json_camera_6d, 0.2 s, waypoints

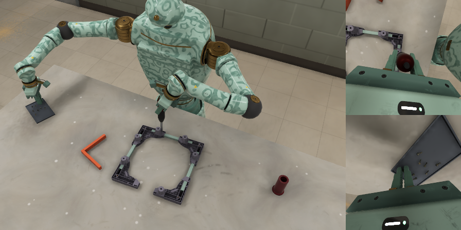R -689 -71 1568, 1 67 75, 6 74 -67, 6. L -55 -28 1314, -39 46 80, 44 -67 60, 32. Base. Camera 1134, 0 -67 -74
{"right": {"position": [-0.689, -0.071, 1.568], "rotation": [0.998, -0.049, 0.031, 0.057, 0.744, -0.666], "gripper": 0.006}, "left": {"position": [-0.055, -0.028, 1.314], "rotation": [-0.810, -0.584, -0.055, 0.440, -0.665, 0.603], "gripper": 0.032}, "base": [0.000, 0.000, 0.000]}

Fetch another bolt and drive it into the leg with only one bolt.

{"right": {"position": [-0.687, -0.073, 1.563], "rotation": [0.998, -0.048, 0.032, 0.057, 0.743, -0.667], "gripper": 0.003}, "left": {"position": [-0.056, -0.026, 1.317], "rotation": [-0.808, -0.586, -0.058, 0.442, -0.668, 0.598], "gripper": 0.022}, "base": [0.000, -0.001, 0.000]}
